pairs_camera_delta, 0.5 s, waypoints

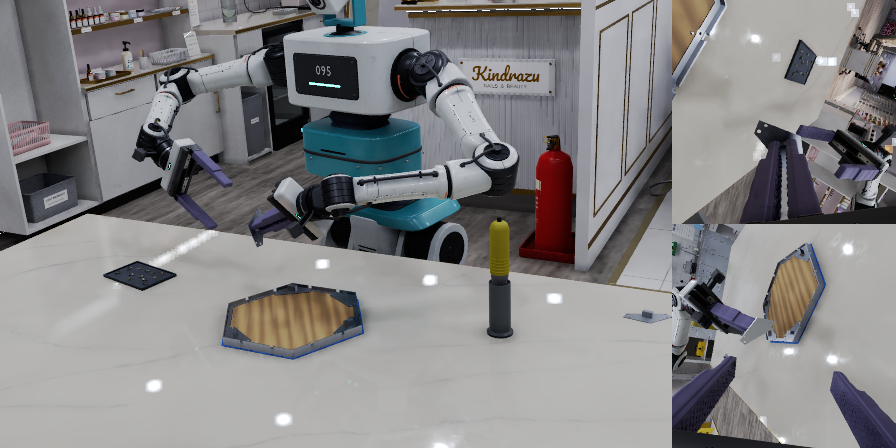R -264 -45 1863, 67 60 -44, -36 78 52, 107. L -155 4 1742, -62 23 75, -68 -64 -36, 7. Base. Camera 721, -7 -94 -34

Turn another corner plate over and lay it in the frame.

R: position x=-58 y=+22 z=+16 rotation rx=+18.1 ry=-5.5 rz=+15.7 grip=-80 | L: position x=-13 y=+38 z=-21 rotation rx=-22.1 ry=+11.7 rz=-2.8 grip=-7 | base forward=+0 left=+0 turn_left=+0.0
